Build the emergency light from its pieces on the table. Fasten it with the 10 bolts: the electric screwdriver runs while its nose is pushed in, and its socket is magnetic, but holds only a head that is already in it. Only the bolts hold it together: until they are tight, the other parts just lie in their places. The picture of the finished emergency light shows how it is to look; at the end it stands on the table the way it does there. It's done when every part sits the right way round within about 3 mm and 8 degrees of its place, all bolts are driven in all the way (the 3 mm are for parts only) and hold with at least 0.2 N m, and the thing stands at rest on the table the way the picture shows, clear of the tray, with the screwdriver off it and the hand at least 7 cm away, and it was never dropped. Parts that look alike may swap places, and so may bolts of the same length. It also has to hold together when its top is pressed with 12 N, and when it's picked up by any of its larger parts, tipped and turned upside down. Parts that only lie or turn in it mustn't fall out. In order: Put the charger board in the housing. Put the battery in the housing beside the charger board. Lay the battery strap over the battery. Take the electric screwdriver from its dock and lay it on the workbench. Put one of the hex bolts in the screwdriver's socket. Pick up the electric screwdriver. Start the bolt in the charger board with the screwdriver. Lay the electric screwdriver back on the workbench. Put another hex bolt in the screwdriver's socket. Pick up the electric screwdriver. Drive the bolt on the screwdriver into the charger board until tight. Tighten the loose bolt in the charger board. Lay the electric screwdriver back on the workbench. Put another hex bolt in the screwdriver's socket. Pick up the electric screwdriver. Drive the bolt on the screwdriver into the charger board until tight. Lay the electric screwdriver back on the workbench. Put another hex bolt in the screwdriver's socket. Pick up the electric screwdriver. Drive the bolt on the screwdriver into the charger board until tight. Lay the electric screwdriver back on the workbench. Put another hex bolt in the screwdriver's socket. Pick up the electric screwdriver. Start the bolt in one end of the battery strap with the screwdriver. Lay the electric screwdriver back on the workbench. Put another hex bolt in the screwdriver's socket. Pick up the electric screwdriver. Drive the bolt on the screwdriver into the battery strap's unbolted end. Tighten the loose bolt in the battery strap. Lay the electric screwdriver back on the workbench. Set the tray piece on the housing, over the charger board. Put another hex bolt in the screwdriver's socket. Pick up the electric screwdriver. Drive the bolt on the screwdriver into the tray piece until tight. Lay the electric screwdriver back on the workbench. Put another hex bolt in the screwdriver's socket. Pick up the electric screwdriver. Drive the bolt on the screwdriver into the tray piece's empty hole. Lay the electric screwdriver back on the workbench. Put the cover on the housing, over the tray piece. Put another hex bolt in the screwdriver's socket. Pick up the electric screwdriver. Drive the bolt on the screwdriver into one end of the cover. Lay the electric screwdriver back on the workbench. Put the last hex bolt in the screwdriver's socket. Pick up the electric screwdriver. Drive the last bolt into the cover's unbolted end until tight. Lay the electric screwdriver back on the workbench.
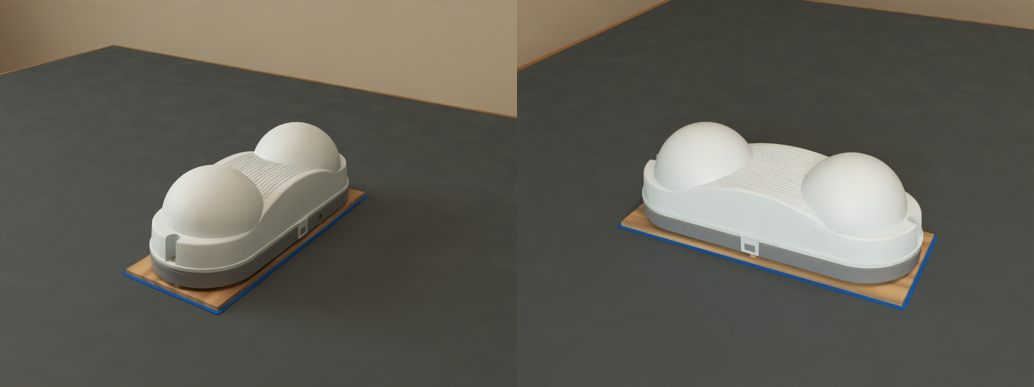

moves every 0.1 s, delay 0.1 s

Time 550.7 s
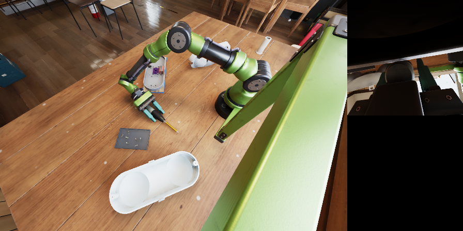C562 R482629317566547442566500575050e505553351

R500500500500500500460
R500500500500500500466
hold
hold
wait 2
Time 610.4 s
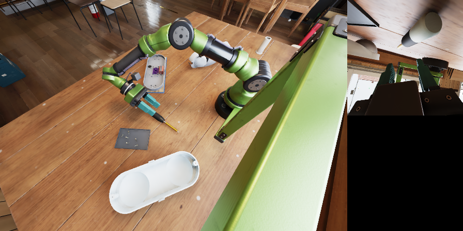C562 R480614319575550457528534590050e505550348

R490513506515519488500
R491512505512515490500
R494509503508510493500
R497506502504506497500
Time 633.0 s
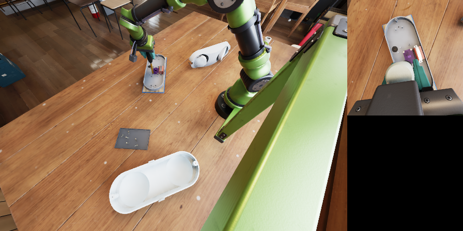C562 R468599393508588546599500483034e527518333

hold
hold
hold
R501505500
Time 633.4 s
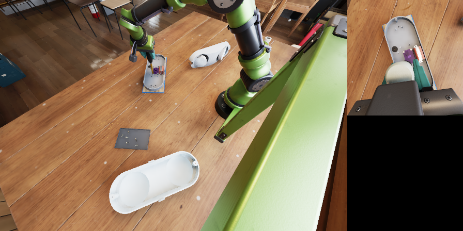C562 R468599393508589546599500483034e527518333

hold
hold
hold
hold
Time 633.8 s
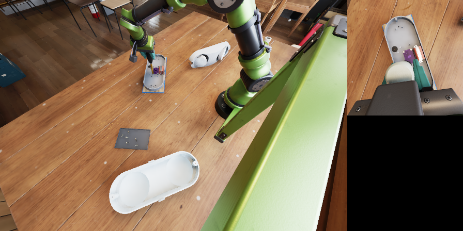C562 R468599393508589546599500483034e527518333

R500505500
hold
hold
hold
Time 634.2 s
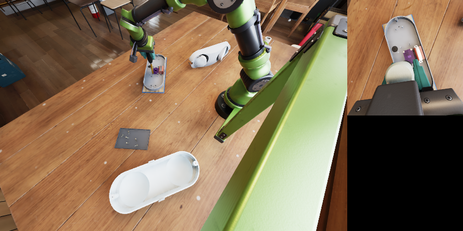C562 R468600393508588546599500483034e526518333

hold
R501505500
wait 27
R500503500
R500496499
R501488499
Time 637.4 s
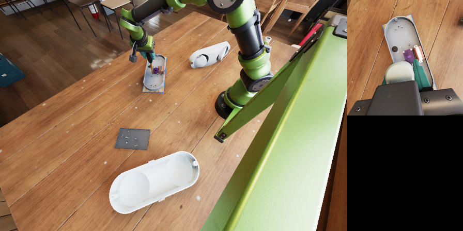C562 R468599393508588546599500483034e526518333

R501478498498500500500
R501471494496498499500
R502478485492496497500
R503488476487493495500
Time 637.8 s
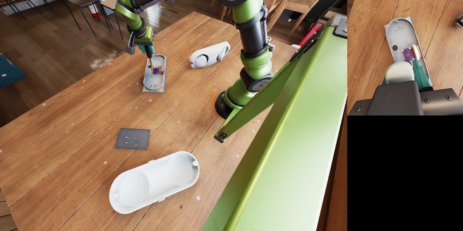C562 R469590391508590542599498485034e530516333

R505500469483491493500
R506508462480489492500
R506512459478488492500
R507514457476488492500
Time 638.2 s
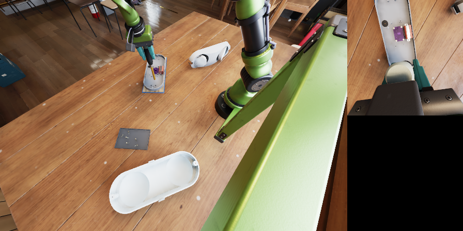C562 R471591376514598517599485503034e532514336

R508516456476488491500
R508516457477488491500
R508516457477488491500
R508516457476487491500
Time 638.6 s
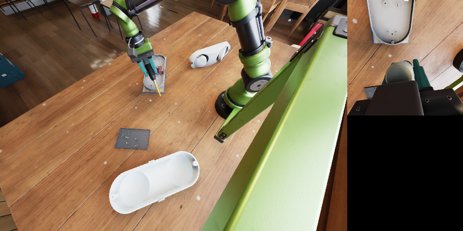C562 R474598356526595486594478528034e529517339

R509516458476488491500
R509517460477488492500
R509517460477488492500
R509518460477488491500
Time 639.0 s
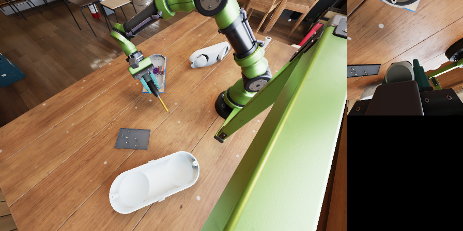C562 R478606338544581460583481553034e521524343

R509519461477488491500
R508519464479489492500
R507518469482491494500
R506518475485493495500
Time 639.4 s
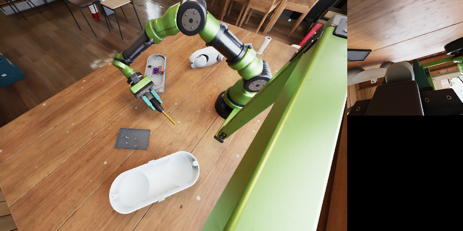C562 R482614321561558446570492571034e512536345

R504519484490495496500
R502520490494497498500
R501520494
R501519498
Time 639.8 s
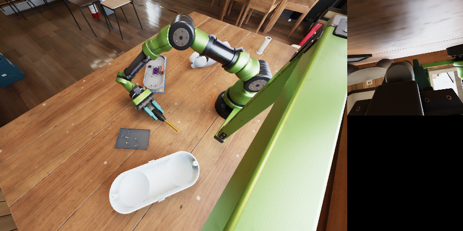C562 R483623314568547443564500576034e506547346

R500516500500500500500
R499512500
R499508501
R499505501
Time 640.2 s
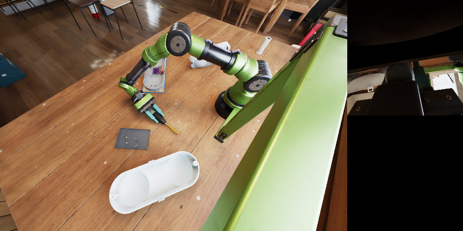C562 R483629314568547443565499576034e504552346

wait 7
R499506501500500500514
hold
hold
hold
hold
R500500499500500500500
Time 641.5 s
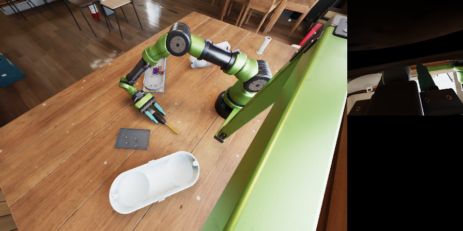C562 R484629315569546443564499577045e504552346

hold
R500501500501501500495
hold
R500500501
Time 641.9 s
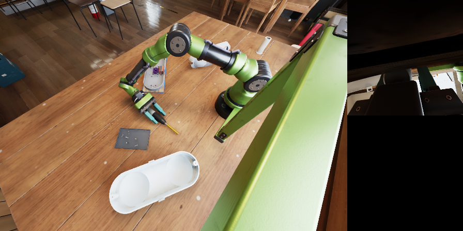C562 R484629314569545443564499577048e504553346

R500500501501500501505
R500500500501500500514
R500500500500500500500
hold
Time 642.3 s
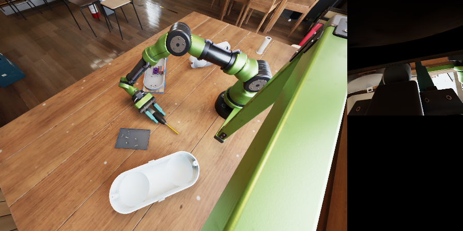C562 R484629315568546444564498577043e504552346

hold
R500500500500500500503
R499500499500500500490
hold
